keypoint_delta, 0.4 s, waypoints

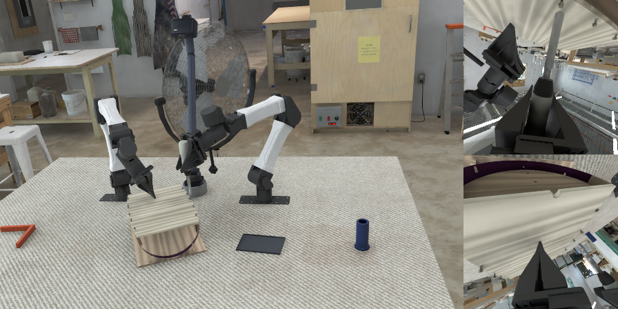R -339 723 1461, 54 78 -32, 77 -31 55, 0. L -222 610 1426, -80 28 -53, 55 0 -84, 29. Camera 852, -3 37 93, 100 8 0

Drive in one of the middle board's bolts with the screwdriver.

R500500500500500500500500500 L500500500495500508505500492
